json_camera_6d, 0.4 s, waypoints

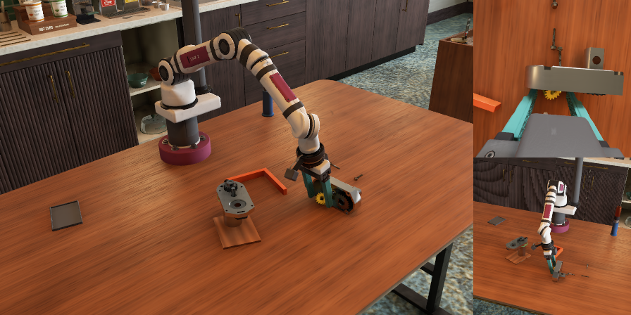R 223 108 1248, 25 75 61, 63 35 -69, 52. Camera 737, -5 -87 -49
{"arm": {"position": [0.223, 0.108, 1.248], "rotation": [0.733, -0.560, 0.386, 0.631, 0.351, -0.692], "gripper": 0.052}}

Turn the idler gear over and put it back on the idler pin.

{"arm": {"position": [0.224, 0.110, 1.251], "rotation": [0.733, -0.561, 0.385, 0.632, 0.350, -0.692], "gripper": 0.052}}
